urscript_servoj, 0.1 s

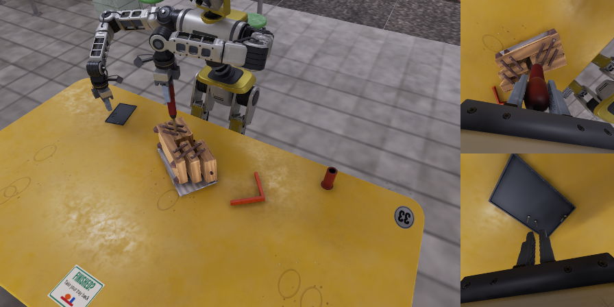R joints 56 78 -74 106 -102 75 -125, 375 -394 64, 0 0 -100, 45 89 0, 9. L joints 111 21 -90 88 -71 97 -1, 440 47 331, 1 -1 -100, -94 -34 -1, 34. Torso joints 398. Base. Camera 1148 668 1008, -60 -32 -73, -47 88 0
servoj([0.9749, 1.3548, -1.2895, 1.8455, -1.7781, 1.3145, -2.1779]) # right
rq_move(234) # right
servoj([1.9291, 0.3600, -1.5630, 1.5345, -1.2368, 1.6922, -0.0244]) # left
rq_move(175) # left
set_torso([0.398])
set_base([0.000, 0.000, 0.0000])

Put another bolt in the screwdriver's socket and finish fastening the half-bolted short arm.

servoj([0.9745, 1.3540, -1.2898, 1.8443, -1.7786, 1.3141, -2.1803]) # right
rq_move(233) # right
servoj([1.9270, 0.3656, -1.5626, 1.5468, -1.2393, 1.6869, -0.0181]) # left
rq_move(254) # left
